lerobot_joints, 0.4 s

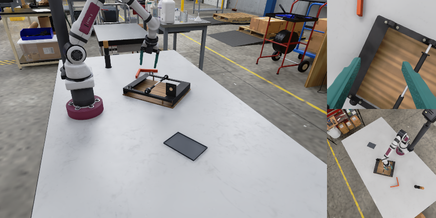R joints -12 26 107 11 56 96, 368 159 147, -4 32 -95, 89 -42 -18, 70. Camera 53 -998 575, 29 81 -52, 94 -33 1
{"j1.pos": -12.0, "j2.pos": 26.5, "j3.pos": 106.5, "j4.pos": 10.8, "j5.pos": 56.4, "j6.pos": 95.9, "grip.pos": 88}

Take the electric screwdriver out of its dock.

{"j1.pos": -21.1, "j2.pos": 23.0, "j3.pos": 110.5, "j4.pos": 25.3, "j5.pos": 54.6, "j6.pos": 85.1, "grip.pos": 88}
